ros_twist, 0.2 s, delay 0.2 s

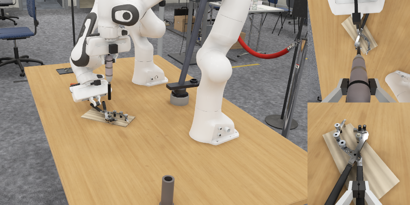R 445 -28 809, -17 72 -67, 97 22 -1, 1. L 418 91 1059, 0 0 -100, -98 -18 0, 33. Camera 855 1510 1522, -39 -83 -41, -91 41 4

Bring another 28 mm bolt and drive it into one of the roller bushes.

right_twist: {linear: {x: -0.047, y: -0.117, z: 0.107}, angular: {x: -0.21, y: 0.15, z: -0.22}}
right_gripper: {position: 0.013}
left_twist: {linear: {x: -0.002, y: 0.001, z: 0.043}, angular: {x: 0.00, y: 0.00, z: 0.00}}
left_gripper: {position: 0.000}
